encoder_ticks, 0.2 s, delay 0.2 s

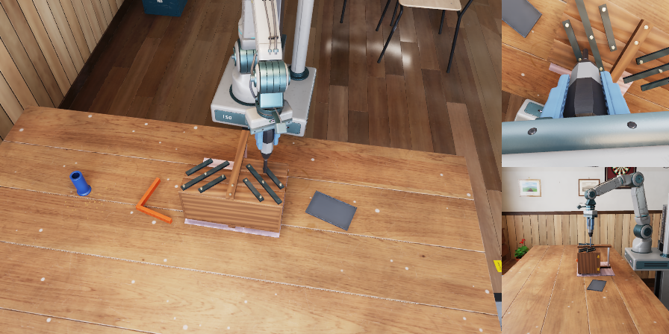R joints -20 8 -2 105 0 67 -15, 468 133 1101, 0 -1 -100, 55 -84 1, 34. Torso joints 506. Base. Camera 1179 246 1937, -59 -13 -80, -22 98 0
1823,2143,2029,3240,2048,2809,1878,34,506,0,0,2048

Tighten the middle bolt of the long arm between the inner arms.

1832,2185,2026,3194,2050,2812,1867,24,507,0,0,2048
